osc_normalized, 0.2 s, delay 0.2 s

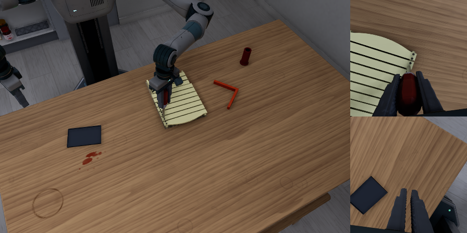R 484 -400 217, 0 0 -100, -94 -35 0, 10. L 675 122 139, 4 -4 -100, 35 -94 5, 32. Base. Camera 1363 -198 1133, -50 27 -82, 46 89 2

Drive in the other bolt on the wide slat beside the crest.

[-0.001, 0.003, 0.002, 0.000, 0.000, 0.000, 0.85, -0.021, 0.056, -0.010, -0.139, -0.053, 0.001, 1.00, 0.000, 0.000, 0.000]
